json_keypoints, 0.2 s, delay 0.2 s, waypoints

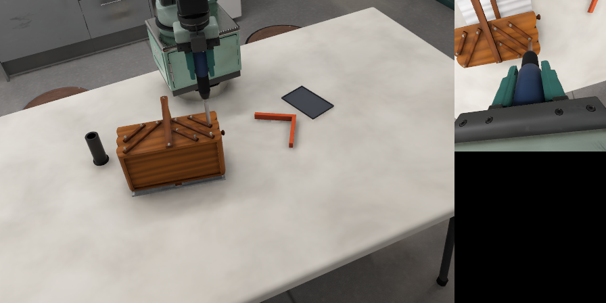R 407 -103 339, 0 0 -100, 23 97 0, 34. Camera 1240 -337 920, -67 22 -70, 39 92 -8
{"arm": {"points": [406.7, -102.4, 458.8, 400.6, -129.0, 338.9, 412.8, -76.0, 338.8]}}

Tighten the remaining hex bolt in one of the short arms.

{"arm": {"points": [403.3, -101.0, 459.8, 401.1, -111.5, 339.8, 405.6, -91.0, 339.8]}}
